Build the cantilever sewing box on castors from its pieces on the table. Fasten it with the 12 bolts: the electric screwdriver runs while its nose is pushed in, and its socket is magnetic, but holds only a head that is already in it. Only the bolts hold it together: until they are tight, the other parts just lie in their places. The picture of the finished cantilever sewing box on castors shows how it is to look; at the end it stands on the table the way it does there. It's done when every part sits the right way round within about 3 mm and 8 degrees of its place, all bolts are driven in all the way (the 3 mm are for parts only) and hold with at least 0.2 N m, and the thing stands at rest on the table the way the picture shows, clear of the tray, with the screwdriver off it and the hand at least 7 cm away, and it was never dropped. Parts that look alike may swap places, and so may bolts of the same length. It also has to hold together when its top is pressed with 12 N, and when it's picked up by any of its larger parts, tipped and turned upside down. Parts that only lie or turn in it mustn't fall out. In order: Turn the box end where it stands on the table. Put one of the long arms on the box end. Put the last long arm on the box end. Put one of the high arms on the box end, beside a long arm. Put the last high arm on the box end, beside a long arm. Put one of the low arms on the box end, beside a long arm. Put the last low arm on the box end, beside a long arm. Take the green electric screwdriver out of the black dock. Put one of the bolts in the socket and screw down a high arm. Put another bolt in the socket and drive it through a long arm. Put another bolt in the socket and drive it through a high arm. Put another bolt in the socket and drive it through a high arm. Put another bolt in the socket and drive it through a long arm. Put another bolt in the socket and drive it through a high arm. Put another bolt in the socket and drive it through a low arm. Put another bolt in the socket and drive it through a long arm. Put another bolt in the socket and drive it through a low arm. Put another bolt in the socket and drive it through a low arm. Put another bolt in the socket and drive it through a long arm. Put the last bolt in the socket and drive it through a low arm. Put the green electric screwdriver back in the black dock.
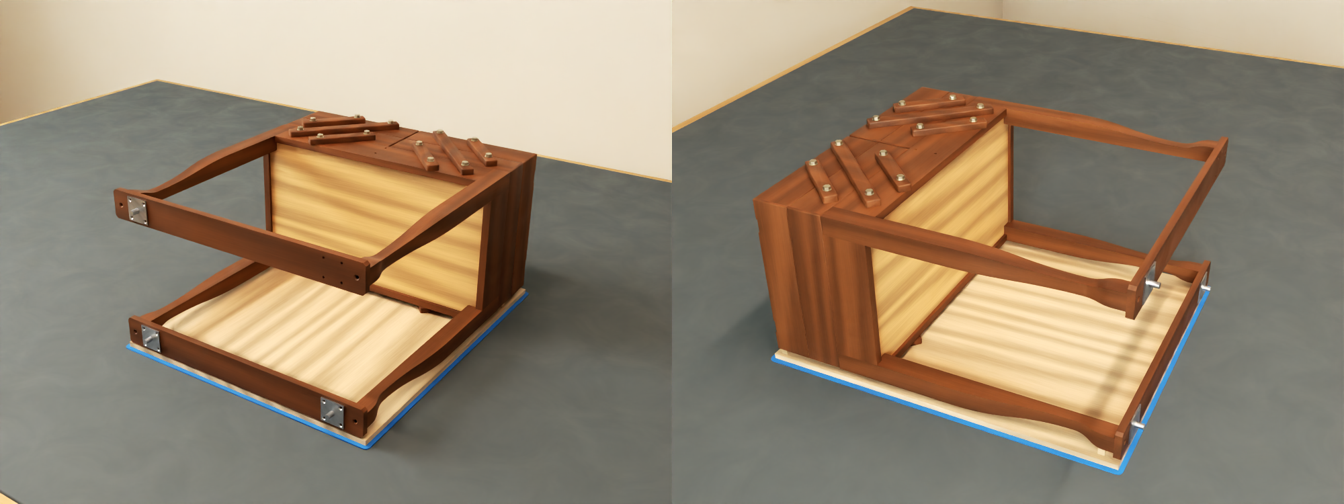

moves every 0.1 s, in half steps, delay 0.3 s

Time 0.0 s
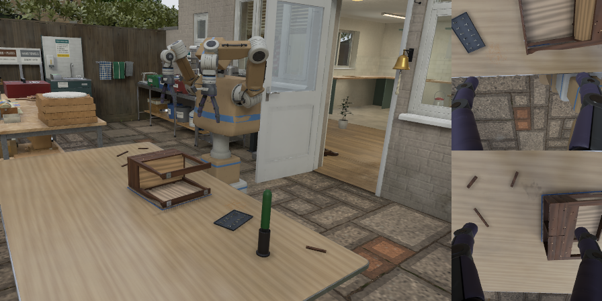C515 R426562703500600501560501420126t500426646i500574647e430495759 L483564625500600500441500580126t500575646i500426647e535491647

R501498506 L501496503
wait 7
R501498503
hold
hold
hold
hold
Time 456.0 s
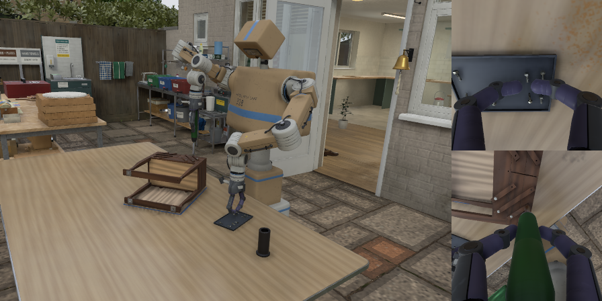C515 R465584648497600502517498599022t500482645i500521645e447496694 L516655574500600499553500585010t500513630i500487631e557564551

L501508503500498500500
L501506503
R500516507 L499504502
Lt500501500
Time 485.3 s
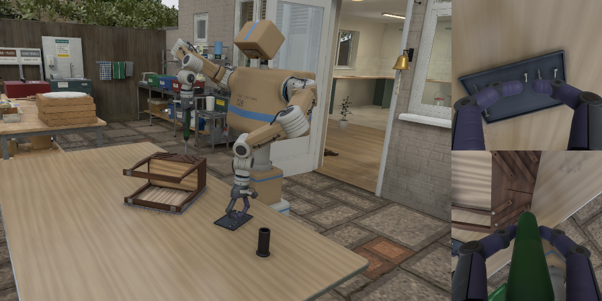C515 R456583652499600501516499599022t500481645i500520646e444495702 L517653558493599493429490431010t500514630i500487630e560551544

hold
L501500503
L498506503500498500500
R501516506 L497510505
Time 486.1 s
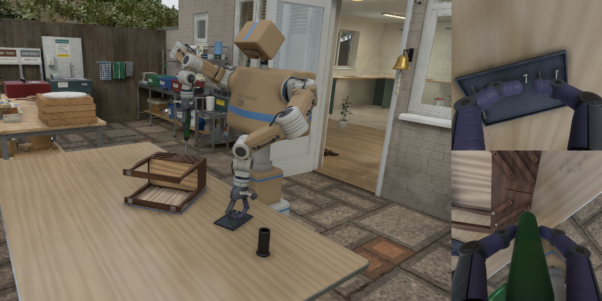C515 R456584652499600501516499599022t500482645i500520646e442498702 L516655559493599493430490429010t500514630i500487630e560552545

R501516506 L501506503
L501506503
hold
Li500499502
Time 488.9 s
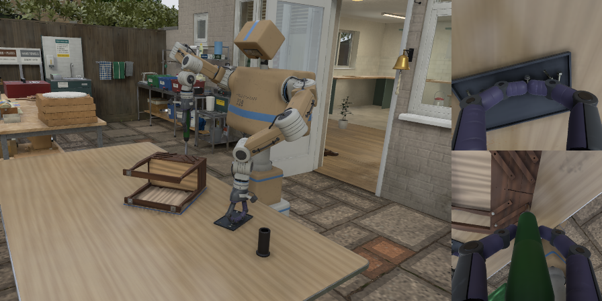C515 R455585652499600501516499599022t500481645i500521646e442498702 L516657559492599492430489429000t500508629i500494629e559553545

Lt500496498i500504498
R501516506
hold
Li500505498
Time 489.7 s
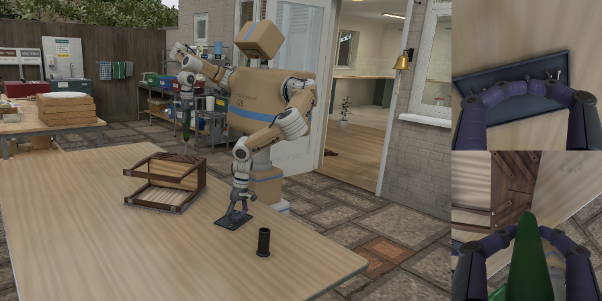C515 R455585652499600501516499599022t500482645i500521646e442498702 L516656559492599492430489429000t500508630i500494629e559553545

L499486502i500514491
L501502503t500490494i500515491
Li500515490
hold
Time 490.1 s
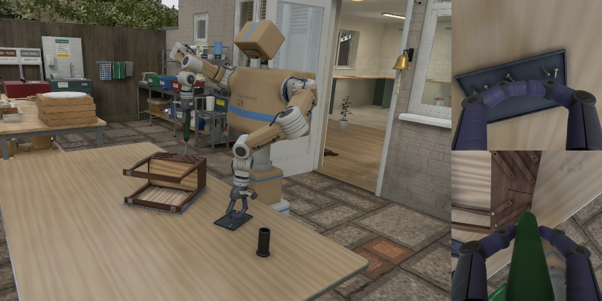C515 R455585652499600501516499599022t500481645i500521646e442498702 L516653559492599492430489429000t500506629i500495629e560551544

hold
hold
hold
hold
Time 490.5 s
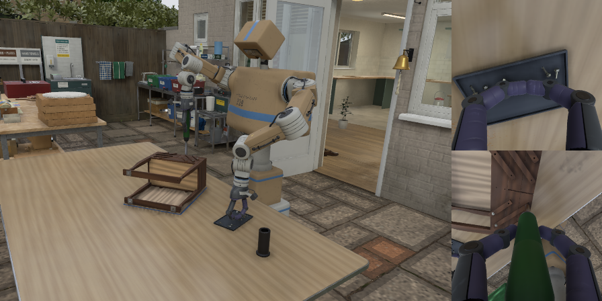C515 R455585652499600501516499599022t500481645i500521646e442498702 L516655559493599492430489429000t500506629i500495629e560552545

hold
hold
hold
hold
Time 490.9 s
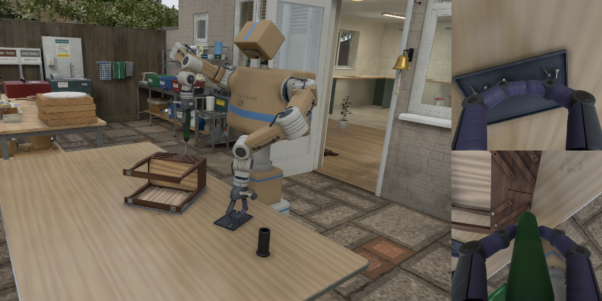C515 R455585652499600501516499599022t500481645i500521646e442498702 L516654559492599492430489429000t500506629i500495629e560552545

hold
hold
hold
hold
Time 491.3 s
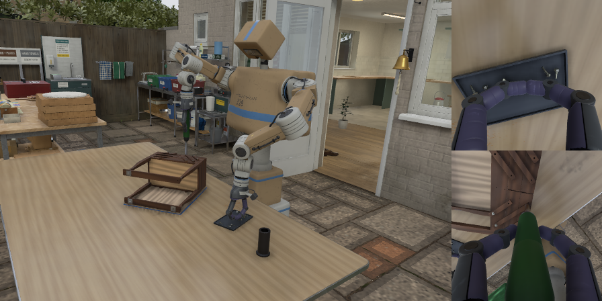C515 R455585652499600501516499599022t500481645i500521646e442498702 L516654559492599492430489429000t500506629i500495629e560552545

hold
hold
hold
hold
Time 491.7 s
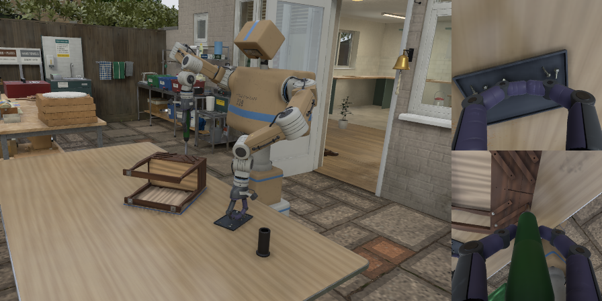C515 R455585652499600501516499599022t500481645i500521646e442498702 L516654559492599492430489429000t500506629i500495629e560552545

hold
hold
hold
hold
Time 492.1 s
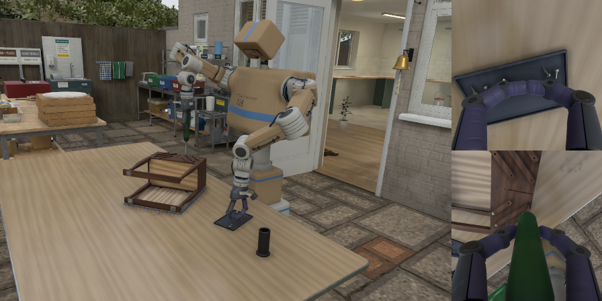C515 R455585652499600501516499599022t500481645i500521646e442498702 L516654559492599492430489429000t500506629i500495629e560552545

hold
hold
hold
hold
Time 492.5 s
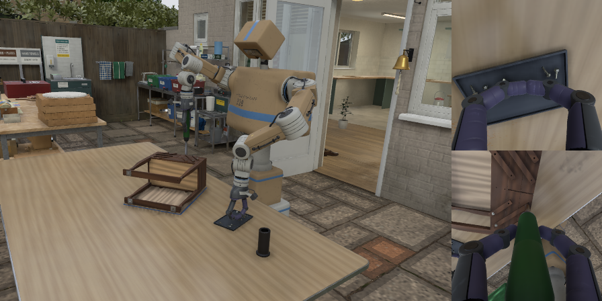C515 R455585652499600501516499599022t500481645i500521646e442498702 L516654559492599492430489429000t500506629i500495629e560552545

hold
hold
hold
hold
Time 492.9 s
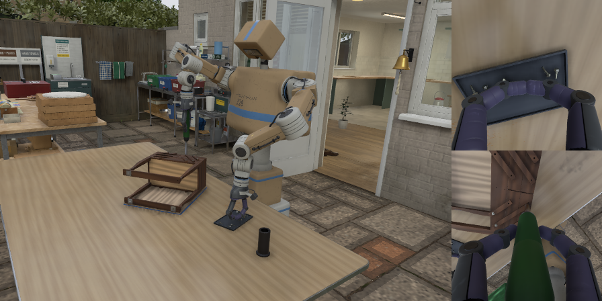C515 R455585652499600501516499599022t500481645i500521646e442498702 L516654559492599492430489429000t500506629i500495629e560552545

R501514506
R501512506e502500494
R501508506
R503504507e507492497
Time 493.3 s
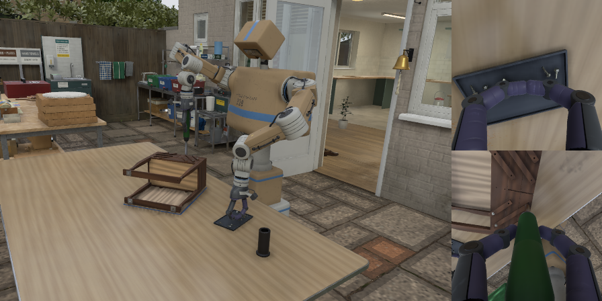C515 R455585652499600501516499599022t500481645i500521646e442498702 L516655559492599492430489429000t500506629i500495629e560552545

R504502505
R502498504
R502496504
R501494506
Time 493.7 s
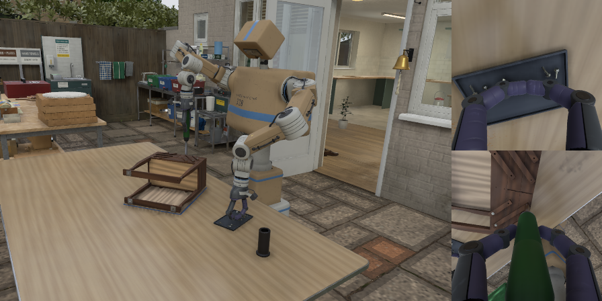C515 R456584652499600501516499599023t500481645i500520646e443496702 L516655559493599492430489429000t500506629i500495629e560552544

R502486504
R502476504t500527486
R503462502e515474503
R503458502e523464505
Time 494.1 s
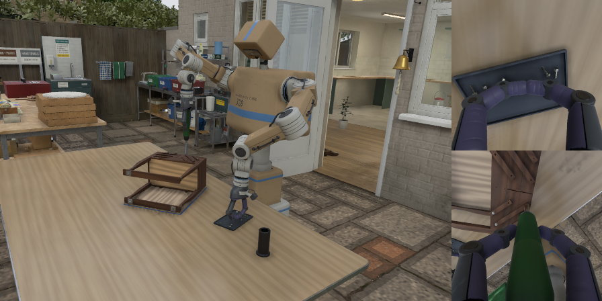C515 R455583653500600501516499599023t500481645i500520646e444495703 L516655559493599492430489429000t500506629i500495629e560552544

R503470502
hold
hold
hold
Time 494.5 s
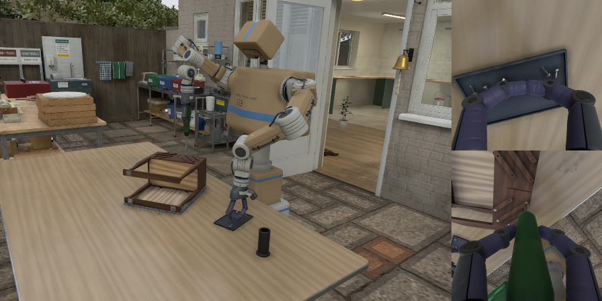C515 R456576653499600501516499599023t500481645i500520646e447490704 L516654559492599492430489429000t500505629i500495629e560552544

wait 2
L501494503t500491494i500514491
L501490503t500497497i500506496
L501486503t500505500i500497500
L499480504t500508501i500492501
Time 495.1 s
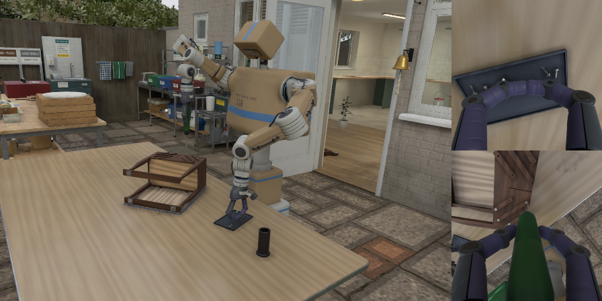C515 R456576653500600501516499599023t500481645i500520646e447490704 L516654559493599492430489429000t500506629i500495629e560552544

L496476507i500492502
L492478509
L492482512
L493486510
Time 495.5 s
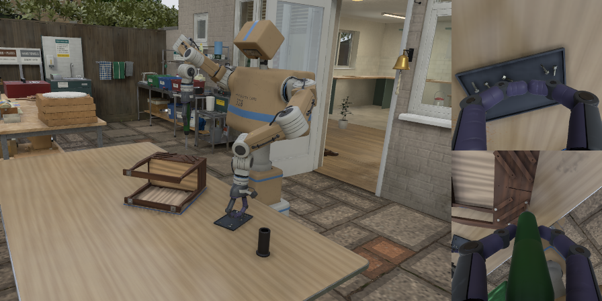C515 R456576653500600501516499599023t500481645i500520646e447490704 L516652559492599492430489429005t500512630i500490629e560550544

L497490508
hold
hold
hold
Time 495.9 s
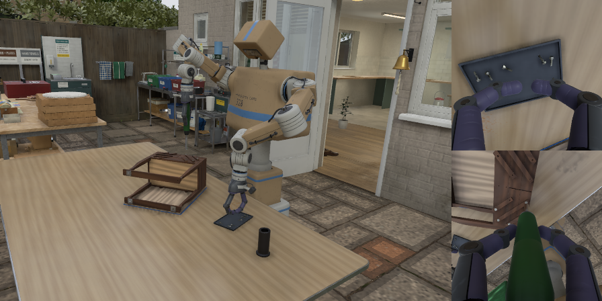C515 R456576653500600501516499599023t500481645i500520646e447490704 L514649561492599492430489429010t500514630i500487631e559549544

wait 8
L502498501500496500500
L503498502500490500500
L507496504503482499500
L508496505504474501500
L510496507506466499500
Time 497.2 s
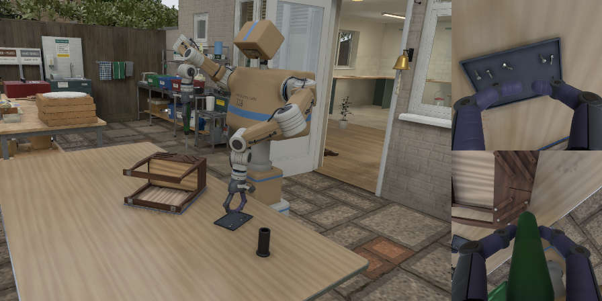C515 R456576653500600501516499599023t500481645i500520646e447490704 L514648561493599492432489428010t500514630i500487631e558549544

L512496508506464499500
L510496507506464499500
L511496505504464498500
L513496506504464498500
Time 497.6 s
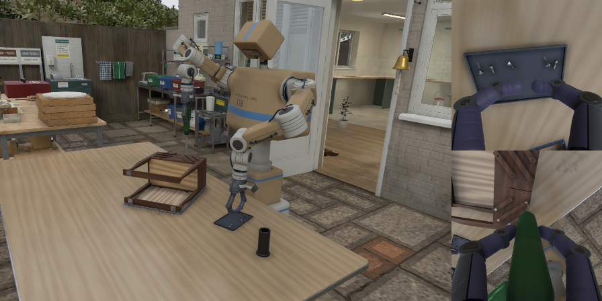C515 R456576653500600501516499599023t500481645i500520646e447490704 L516648562495600494447492415010t500514630i500487631e560550544

L513496506504462498500
L513496506504462498500
L510496507504464498500
L508498505504464498500
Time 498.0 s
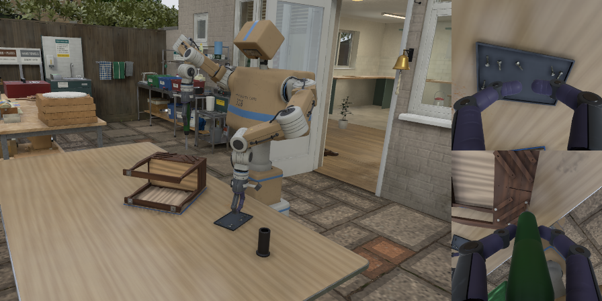C515 R456576653500600501516499599023t500481645i500520646e447490704 L518648563497600496471495404010t500514630i500487631e561551544

L507502504504464498500
L502506504503468499500
L501508503501474498500
L501514503501482498500e488506507
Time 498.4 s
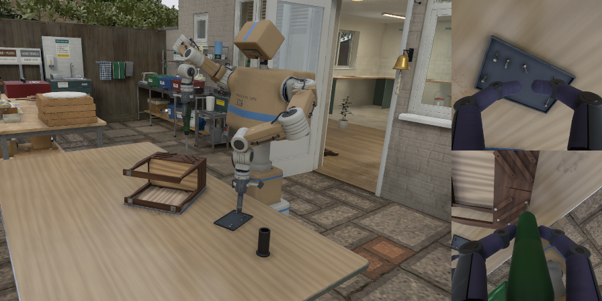C515 R456576653500600501516499599023t500481645i500520646e447490704 L520648563499600499497499400010t500514630i500487631e562553544

L501520503
L502514501500498500500
L503506502
hold
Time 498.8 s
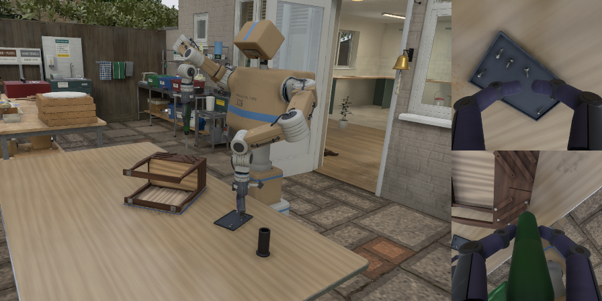C515 R456576653500600501516499599023t500481645i500520646e447489704 L520651564500600500514500401010t500514630i500487631e561554545

hold
hold
hold
hold
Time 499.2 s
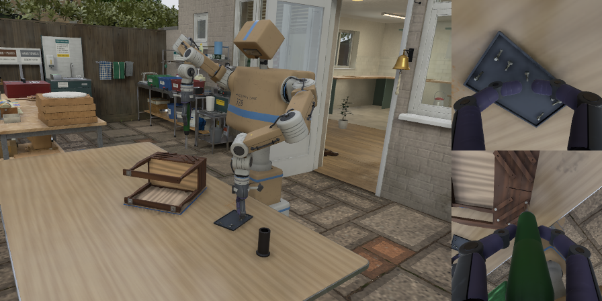C515 R456576653500600501516499599023t500481645i500520646e447489704 L520653564500600500514500401010t500514630i500487631e561555545

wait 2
L499498502
L499504502500496500500
L499510502500494500500
L499514502500494500500
L499512502499496502500
L499512502
L500508500500498500500
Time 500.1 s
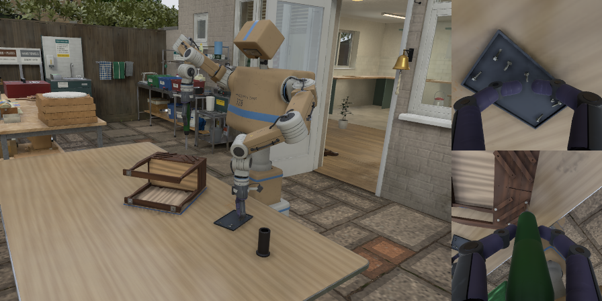C515 R456576653500600501516499599023t500481645i500520646e447489704 L519655564501600500517500401010t500514630i500487631e561556546

L502506501
L501504503
hold
L502500501
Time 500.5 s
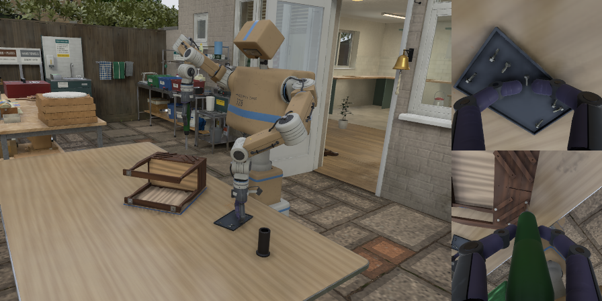C515 R456576653500600501516499599023t500481645i500520646e447489704 L519657563500600500519500402010t500514630i500487631e560558546

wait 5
Lt500498501i500503501
Lt500498499i500503499
L503502502t500496498i500506497
Lt500496498i500505497
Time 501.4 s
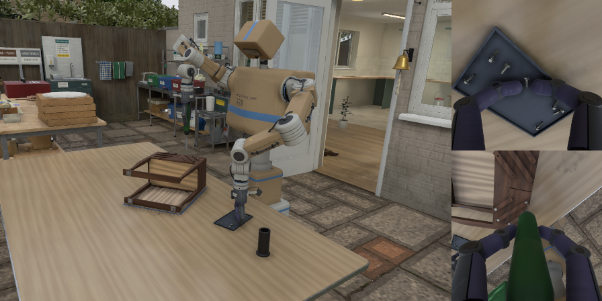C515 R456576653500600501516499599023t500481645i500520646e447489704 L519658563500600500519500402009t500513630i500487630e560558547

hold
Lt500499501i500501501
Lt500499500i500502500
L501500503t500498500
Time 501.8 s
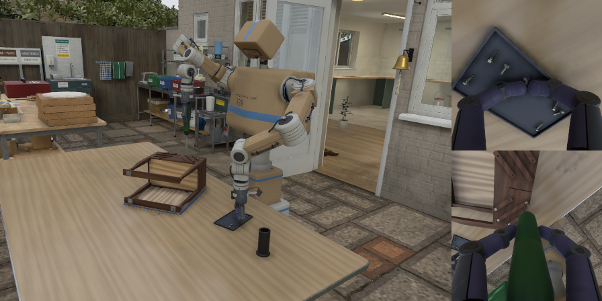C515 R456576653500600501516499599023t500481645i500520646e447489704 L519659563500600500519500402000t500509628i500493628e560558547

Li500503499
hold
Lt500498500
hold
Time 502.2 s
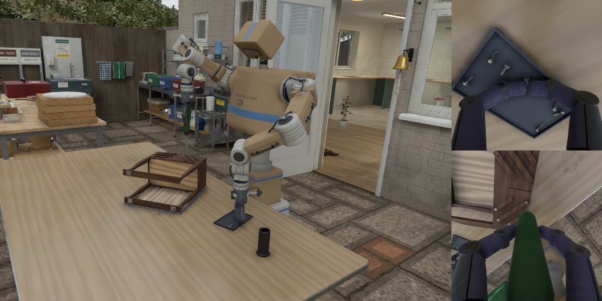C515 R456576653500600501516499599023t500481645i500520646e447489704 L519659563500600500519500402000t500508628i500493628e560558547

L502498501
L501496503
hold
L502494504i500504499
L503492502t500498499
L502490501t500497499i500504498
L502488501
L502486501i500504498
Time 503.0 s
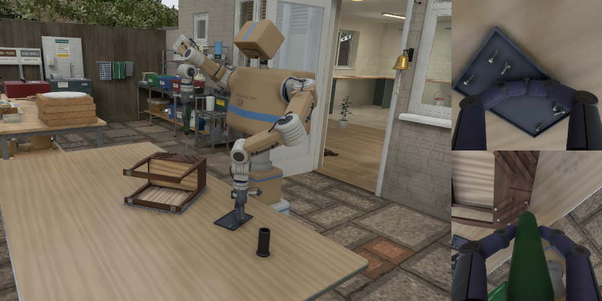C515 R456576653500600501516499599023t500481645i500520646e447489704 L519658564500600500519500402000t500508629i500493629e560558547

hold
hold
Lt500497499i500505497
hold
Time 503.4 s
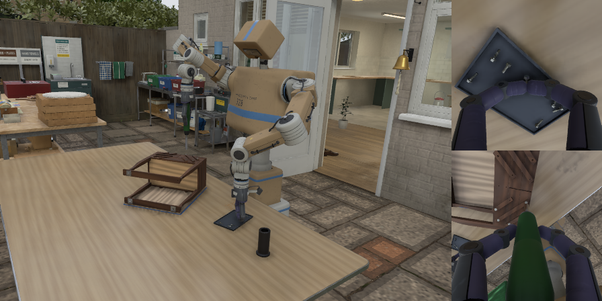C515 R456576653500600501516499599023t500481645i500520646e447489704 L519656563500600500519500402000t500507629i500493630e561557546

hold
Lt500497498i500506496
L501494503t500493496i500511493
L501488503t500490494i500516489
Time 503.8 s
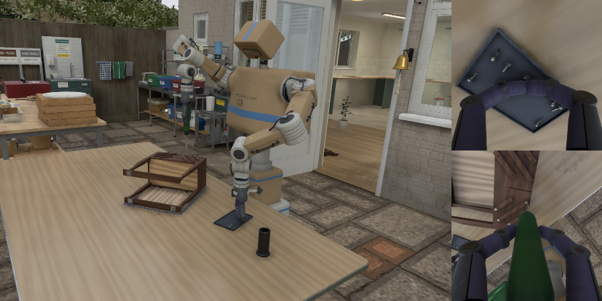C515 R456576653500600501516499599023t500481645i500520646e447489704 L519656563500600500519500402000t500507629i500493630e561557546

L499484502t500490493
L499482502i500517488
L501484503t500490493
L502486501
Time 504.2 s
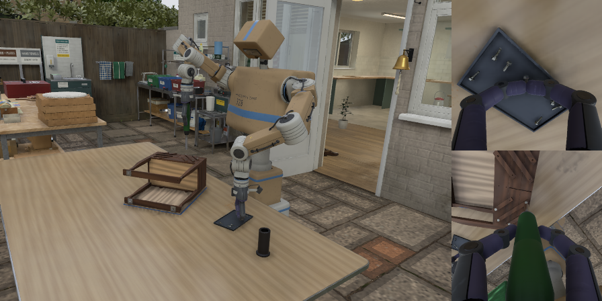C515 R456576653500600501516499599023t500481645i500520646e447489704 L519655563500600500519500402000t500506629i500493630e561556546

hold
L501494503
hold
hold
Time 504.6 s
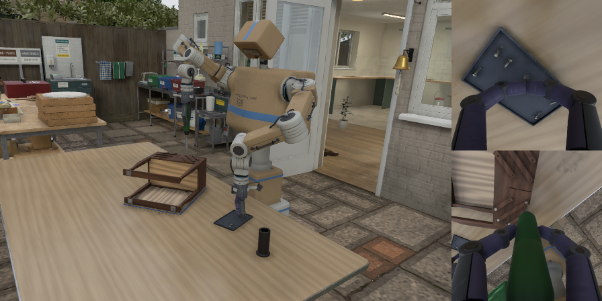C515 R456576653500600501516499599023t500481645i500520646e447489704 L519653563500600500519500402000t500506629i500493630e561555545

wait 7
R507496500499496502500 L502488501499498502500
R518496495495492504500 L502474501502494501500
R530496486490484505500 L499468502507484504500
R543498478484476506500 L497472505513472506500
R548498474481472507500 L493480510514464507500
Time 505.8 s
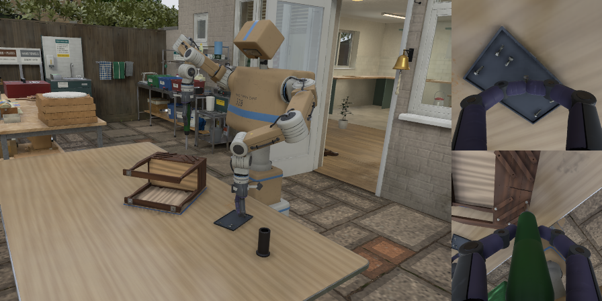C515 R457577652498600500513500599023t500481645i500520646e447489704 L519650563500600500521500402000t500506629i500493630e562554545

R549500472480470508500e509494489 L489482517517460507500
R545502475480470508500 L485484519517460507500
R546502477480470508500 L484484521518460505500
R540504483480470508500 L487484520519460503500
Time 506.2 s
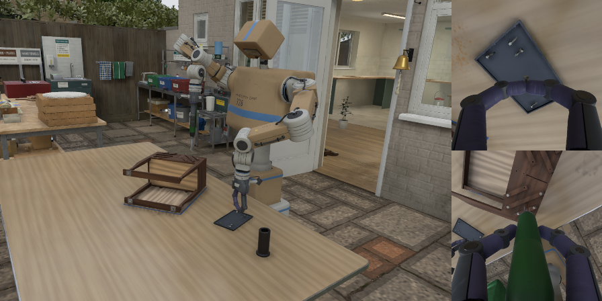C515 R466577646494599487494513599023t500481645i500520646e449488702 L517646565494599509543511410000t500506629i500493630e567553543

R533506486480468508500 L486484522521460504500
R528510490480468508500 L486484522521460504500
R526514493483470508500 L489484521521462502500t500490494
R526516493483470508500 L489482521523462501500e514500497
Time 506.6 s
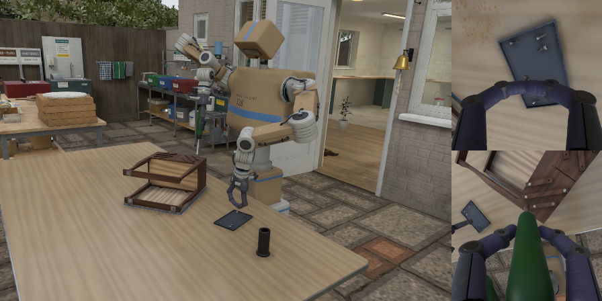C515 R474579641493596472471525592023t500481645i500520646e449488700 L514643570486597520566524429000t500506629i500493630e571554542

R525518490480470508500 L487484520524462499500
R524518489480470508500 L485484519524462499500
R522518488480470508500 L485484519524462496500
R522518488480470508500 L485484519525464495500
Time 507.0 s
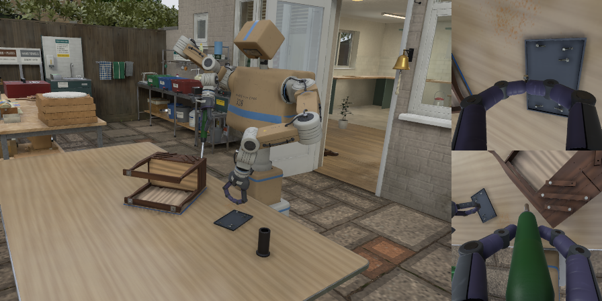C515 R479582639494591460453533582023t500481645i500520646e448491699 L511641573480593529581533451000t500506629i500493630e574555542

R519520489480470508500e476544496 L484484521527464496500
R519522486480468508500 L484484521527464496500i500517487
R522524481480468508500 L487484520526466493500
R524526475480470508500 L484484521529466493500
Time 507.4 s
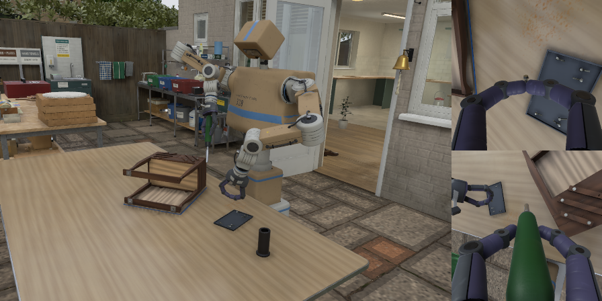C515 R484587634500584445433540562023t500481645i500520646e444500696 L507637577472587540592537485000t500506630i500493630e577557542

R523524469480470508500 L484484521529468493500
R522524467480470508500 L486486522530470491500
R524524468480470508500 L487484520530470491500
R520526465484474506500 L490484519525472490500
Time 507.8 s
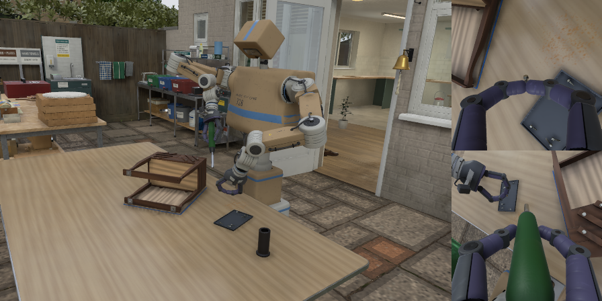C515 R489593628508575435419543539023t500481645i500520646e438515696 L504634581466580549594531515000t500506630i500493630e579559543

R517528463488482504500 L490484519522476493500
R514526468492490502500 L491482521515486495500
R510518478 L494480520507494497500
R505508489 L497482515
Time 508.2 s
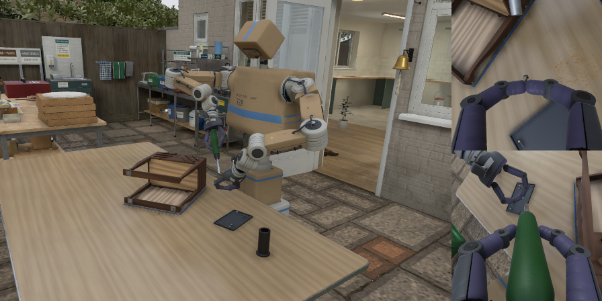C515 R493599620517569429411542519023t500481645i500520646e435533698 L501632585460572556590520538000t500506630i500493630e581561544

R504500498 L499490509
Re501494498
hold
Rt500527487
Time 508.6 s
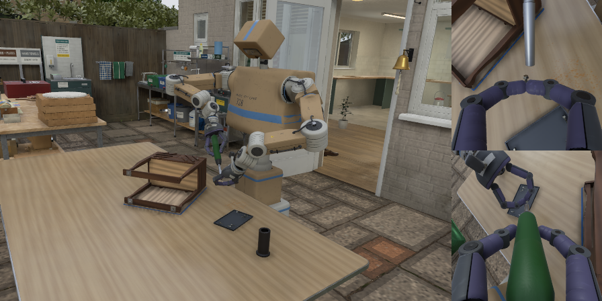C515 R494602617518568428411542517023t500481645i500520646e436537697 L500629588459571557589518541000t500506630i500493630e581561544

hold
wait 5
L503496507
L505496510t500491494
L504496512
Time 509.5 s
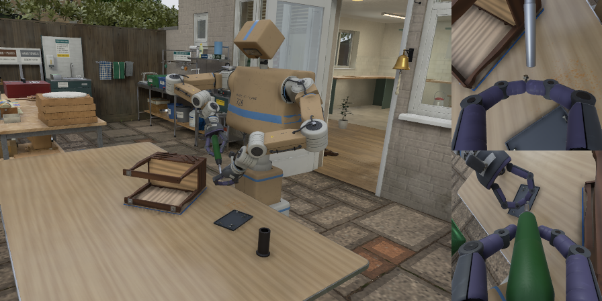C515 R494602617518567428411542517023t500481645i500520646e436536696 L500629588459571557589518541000t500506630i500493630e580561544

L504494512
L502492511
L502492508
L500492507
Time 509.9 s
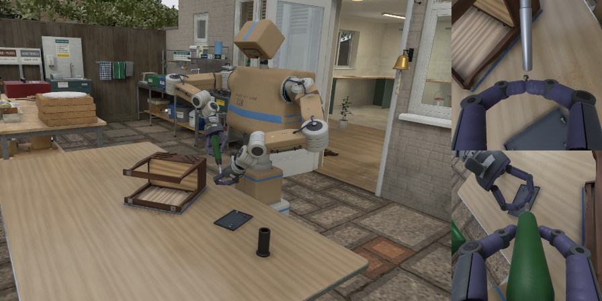C515 R494602617518567428411542517023t500481645i500520646e436536696 L500629589459571557589518541000t500506630i500493630e581562544

hold
L499494504
L501494506
hold
